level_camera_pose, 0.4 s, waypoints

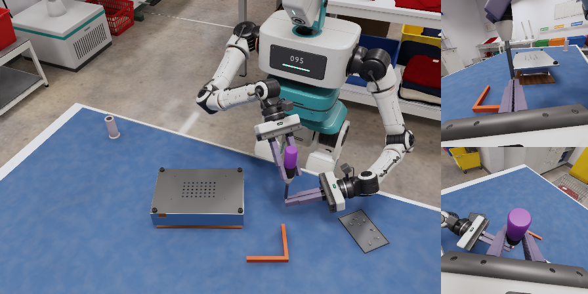R 168 854 751, 24 71 -66, -94 0 -34, 36. L 173 1004 764, -98 20 -9, -9 0 100, 2. Base. Camera 1111, -3 70 72, 100 5 0
R542713438524571434406500466036 L543751441402520491491500600002 B500500500

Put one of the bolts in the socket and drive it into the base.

R542716438524571434406500466000 L543751441402520491491500600000
